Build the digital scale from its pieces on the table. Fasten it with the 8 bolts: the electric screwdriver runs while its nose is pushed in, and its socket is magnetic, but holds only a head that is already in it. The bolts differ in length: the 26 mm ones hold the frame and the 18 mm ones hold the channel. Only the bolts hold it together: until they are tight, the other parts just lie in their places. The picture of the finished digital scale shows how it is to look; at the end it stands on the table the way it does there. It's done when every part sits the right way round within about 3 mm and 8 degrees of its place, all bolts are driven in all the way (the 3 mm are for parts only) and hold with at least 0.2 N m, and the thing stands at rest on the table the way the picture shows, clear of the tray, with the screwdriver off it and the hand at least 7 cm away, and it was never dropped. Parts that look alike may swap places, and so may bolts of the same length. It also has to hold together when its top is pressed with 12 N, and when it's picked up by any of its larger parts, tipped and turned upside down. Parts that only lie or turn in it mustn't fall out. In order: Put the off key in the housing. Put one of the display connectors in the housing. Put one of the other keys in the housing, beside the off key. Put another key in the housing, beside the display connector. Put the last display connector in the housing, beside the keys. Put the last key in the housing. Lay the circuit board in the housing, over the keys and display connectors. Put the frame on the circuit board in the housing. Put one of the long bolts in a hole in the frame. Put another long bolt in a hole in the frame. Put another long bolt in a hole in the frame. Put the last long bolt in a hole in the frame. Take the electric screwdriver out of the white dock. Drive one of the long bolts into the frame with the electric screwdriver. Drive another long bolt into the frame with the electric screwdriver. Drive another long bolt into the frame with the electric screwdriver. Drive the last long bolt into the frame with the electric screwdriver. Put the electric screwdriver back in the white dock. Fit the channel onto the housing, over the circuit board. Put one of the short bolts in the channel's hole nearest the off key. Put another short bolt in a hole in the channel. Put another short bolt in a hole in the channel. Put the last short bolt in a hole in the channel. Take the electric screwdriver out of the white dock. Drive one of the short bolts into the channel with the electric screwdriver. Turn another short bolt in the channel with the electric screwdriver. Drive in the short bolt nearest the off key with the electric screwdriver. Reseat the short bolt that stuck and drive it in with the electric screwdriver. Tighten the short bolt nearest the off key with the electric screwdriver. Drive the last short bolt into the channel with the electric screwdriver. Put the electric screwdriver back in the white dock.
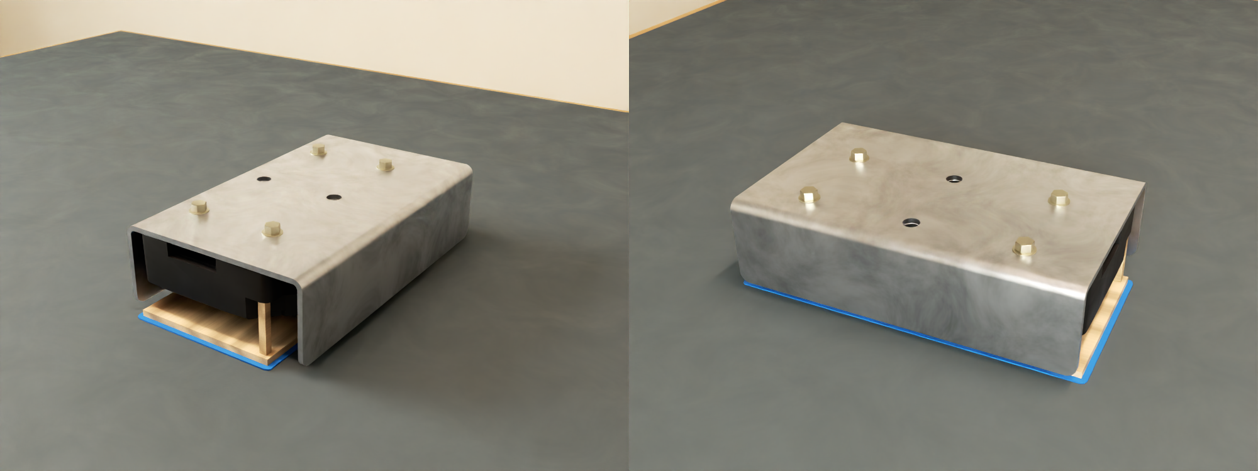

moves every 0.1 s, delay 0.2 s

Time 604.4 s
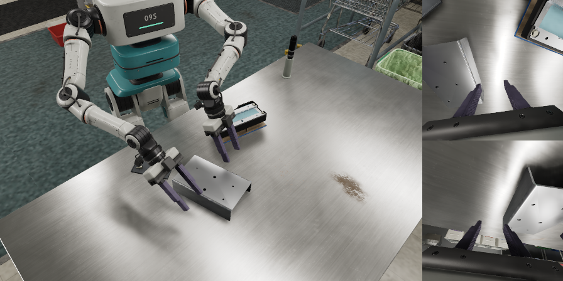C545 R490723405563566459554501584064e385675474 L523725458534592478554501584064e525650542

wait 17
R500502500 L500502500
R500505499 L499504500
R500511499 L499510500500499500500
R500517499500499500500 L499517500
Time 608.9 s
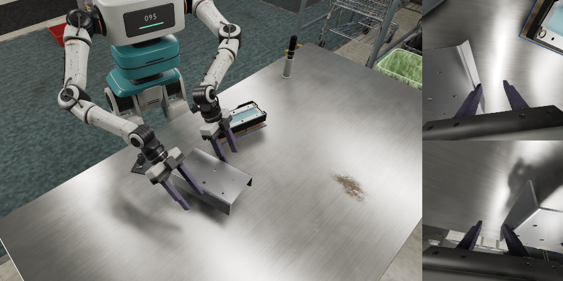C545 R491725406561567458555503583061e386676474 L521726455535591480552498585061e519650539

hold
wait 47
R510494513 L491494494
R508491516 L490492496
R506487520 L488487500
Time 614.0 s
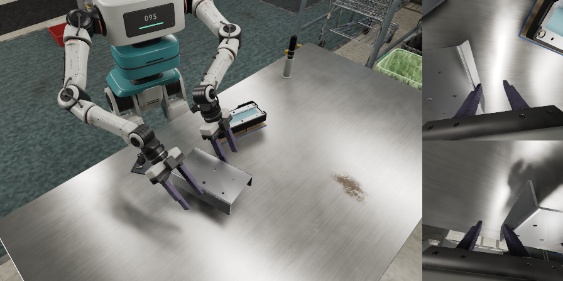C545 R491725407561567458555503583061e385676474 L521726455536591481552498585061e519650539

R505483524 L486483505
R503479527 L484478509
R500476531 L482474512
R500476531 L482474511
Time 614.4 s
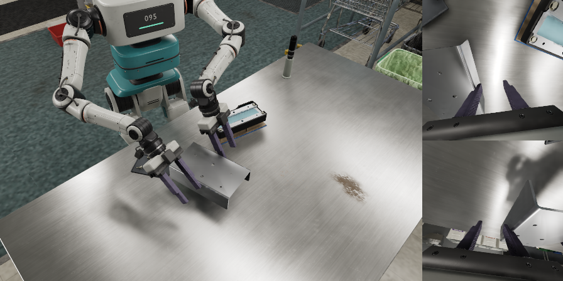C545 R488719411561567457555503583061e380675474 L518720460536591480552498585061e524647541

R502479528 L483477509
R505484524 L486482505
R507488521 L488486501
R509491517 L490491497
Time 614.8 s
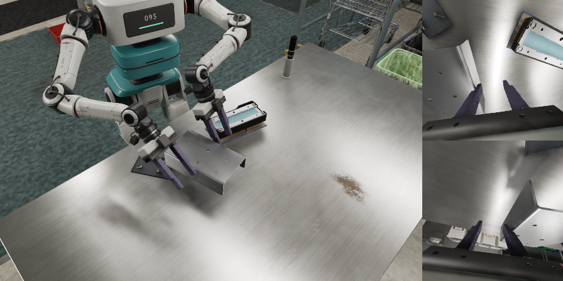C545 R484711418561567457555503583061e373674473 L514712467536591480553498585060e529642544

L491494495
L491495493
hold
hold
hold
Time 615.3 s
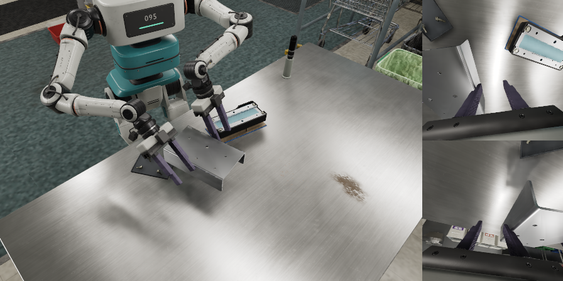C545 R484710420561567458555503584060e373674473 L514711468536591481552498585060e529642545

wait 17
B500500501
R512496513 L493495494 B500500503
R514496514502497498500 L495495495497500502500 B499500506
R516496515 L496496495 B499500508
R515497515501497497500 L496496495497500502500 B499500509
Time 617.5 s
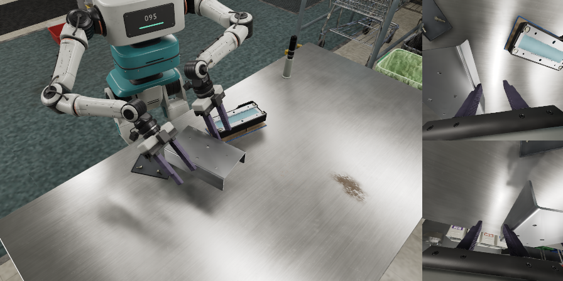C545 R486710420561567459554503584061e374674473 L515711470536591481551497586060e530641546

R515497515501496497500 L496496495 B499500511
R515497515 L495495495497500502500 B499500513
R514496515 L496495495e501495501 B499500514
R513496515502497498500 L495495494496500502500 B499500515
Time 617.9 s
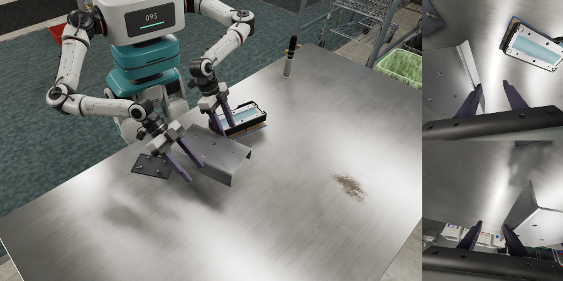C545 R494710424563567461550503587060e379674471 L521711475537591483547497588060e532642551

R512497515 L494496494 B499500516
R512497515 L495496493 B499500516
B499500516
R510497514 L494495492 B499500517
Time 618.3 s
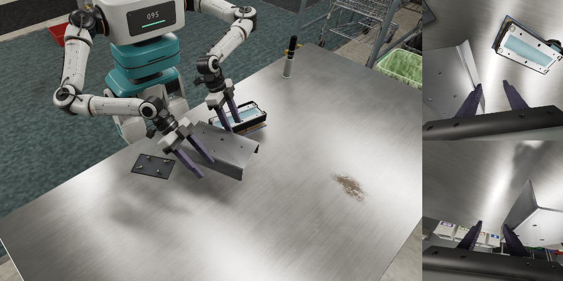C545 R503710429565567465545503589060e386673470 L526711481537591485542498591060e534641558

R510497515 L494495493497500501500 B498500517
B498500516
R508497514 L493495491 B499500515
R507497513 L492496490 B499500514
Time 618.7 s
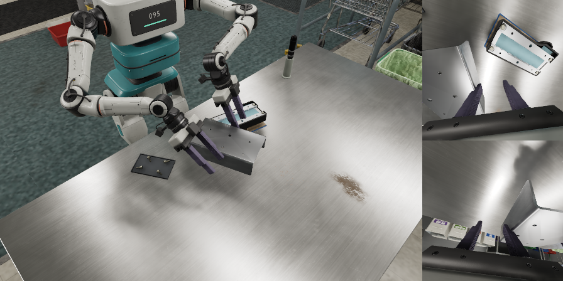C545 R511710434567567468540503592061e392673469 L532711487539591487537497593060e535641564

R506497513 L492496489 B499500513
R505497513 L492495490 B499500512
R505497513 L492495489496502501500 B499500511
R504497512 L492496488 B499500509
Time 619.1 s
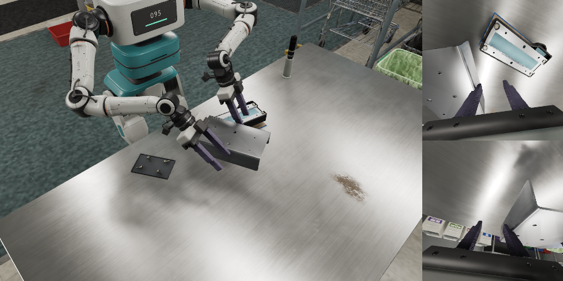C545 R516710437568567471536503593061e396673468 L535711491539591489533497594060e535641568

R503497512502498498500 L491495488 B500500506
R502497512502499498500 L491495488497502501500 B500500504
R502497511 L491496487
R503496512 L491496488 B500500502
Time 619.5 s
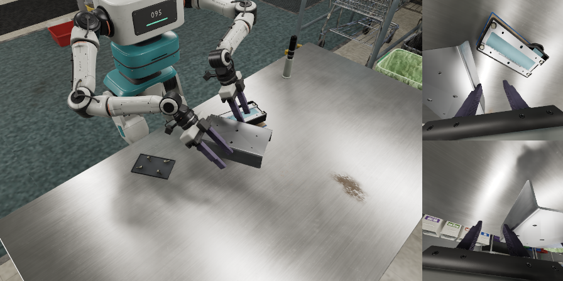C545 R517710438568567472536503593061e397673467 L536711492539591489533497594060e535641570

R505496513 L492495489496501501500 B500500503
R508497515 L495495491 B499500506
R511497517 L497495494 B499500509
R513496519 L498495496496500501500 B499500512
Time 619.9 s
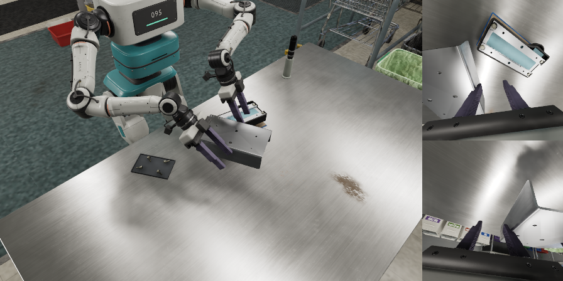C545 R518710439568567472535503594061e397673467 L536711493539591489532498595060e534641570

R513496519502496498500 L498496495496499501500 B499500513
R512497518 L497496495 B499500515
R511497518 L497495494497500501500 B499500516
R510496517503497498500 L497495493 B499500516
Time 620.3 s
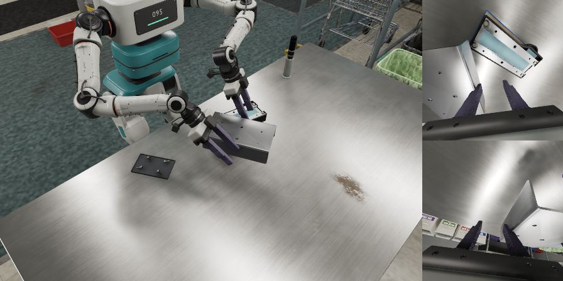C545 R525710445570567476530503595060e404674467 L541711500540591491527498596060e536641577

B499500515
R505496515 L494495490 B499500513
R504497514 L493496489 B499500511
R502497512502498498500 L493496487496501501500 B499500509
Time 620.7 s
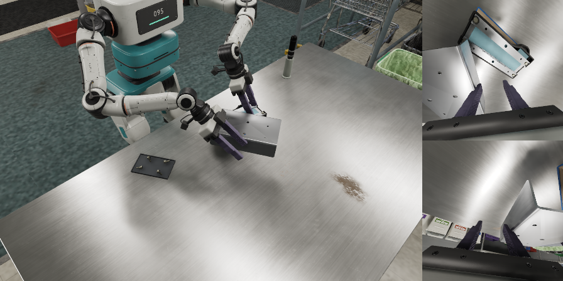C545 R532710450571567480525503597061e410673466 L545711506540591493522497597060e536641583

R501497511 L492496486496502501500 B499500506
R500497511502499498500 L491495485
R499497510 L491495485497502501500
R500496511 L491496486
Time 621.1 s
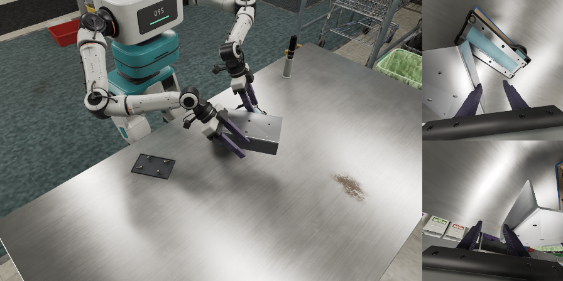C545 R533710451571567480525503597060e410674466 L545711507540591493521498598060e535641584

R503496513502498498500 L493496488
L495495489
hold
hold
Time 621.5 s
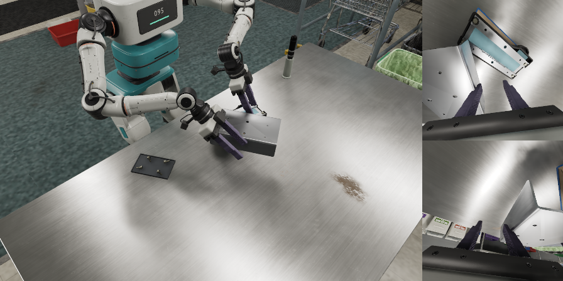C545 R531710450571567479526503597060e408673466 L544711506540592494522497597060e534641583

L494496490
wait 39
R506497517503497498500 L494495492
R507497520503495498500 L491495497496498500500
R509497526502491498500 L487496504496495500500
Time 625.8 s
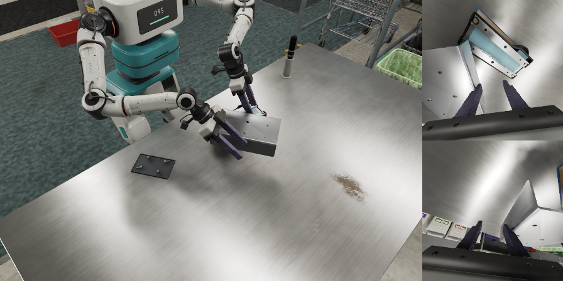C545 R531710450571567479525503597060e408674466 L544711506540592494522497597060e534641583

R512497532502487498500 L484497512496491500500
R514497540502484499500 L480498520496487501500
R516497549502481499500 L476498527496483501500
R517498556503478499500 L473498532497480500500
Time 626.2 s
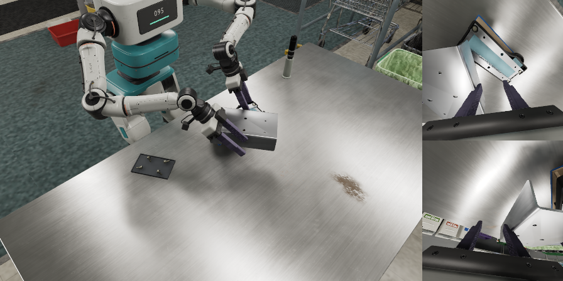C545 R534710458573567490511503599061e410673466 L538711514541591498508498600061e536642586

R516499560503475499500 L472498533497478500500e502501504
R515500562502475499500e520502507 L473498531497478499500e501492502
R514500564502476499500 L474499529497478499500e500484500
R511502562503477500500 L477500526497480499500e499483499
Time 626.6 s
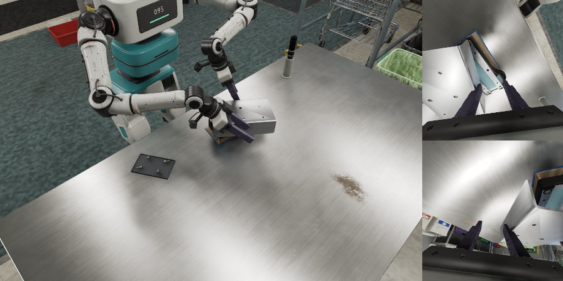C545 R540710477573567513479504598061e416672468 L526712532540591511476499597060e538641588

R509500555503479500500 L483499519497483499500e498482498
R505504547503483501500 L487502513497487499500e498488498
R502505536503488501500 L493502505497490499500
R500504528502491501500 L498501500497494498500
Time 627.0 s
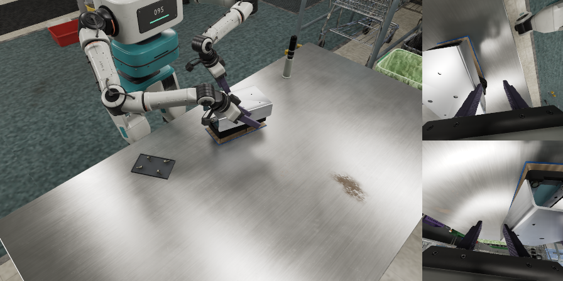C545 R545712495567567532454503589061e425674472 L517714544536591521452499588060e537636587

R498504521 L502500496
R496503515 L504500494
R496502513503497501500 L505498493497500498500
L505497492
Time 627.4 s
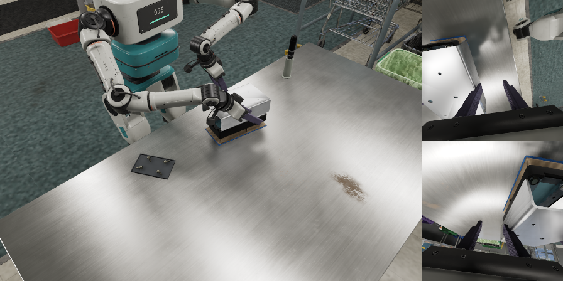C545 R546714499566567536449504586061e427674473 L515716546534591523447498585060e537637587

hold
hold
hold
hold
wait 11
